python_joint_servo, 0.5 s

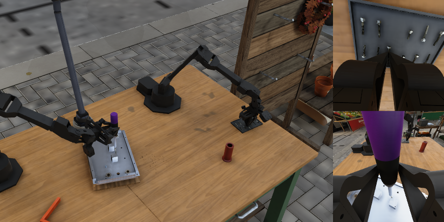R joints 45 8 106 87 47 73, 307 -11 989, -9 94 -32, 100 10 0, 31. L joints -29 33 82 0 65 -29, 485 707 775, 0 0 -100, 1 100 0, 2. Camera 1455 -764 2194, -58 52 -63, 63 77 7
right.servo_j([0.787, 0.145, 1.848, 1.517, 0.822, 1.281])
right.gripper.move(0.031)
left.servo_j([-0.506, 0.583, 1.424, -0.005, 1.137, -0.512])
left.gripper.move(0.002)

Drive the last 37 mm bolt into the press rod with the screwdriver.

right.servo_j([0.788, 0.145, 1.853, 1.519, 0.818, 1.272])
right.gripper.move(0.021)
left.gripper.move(0.000)
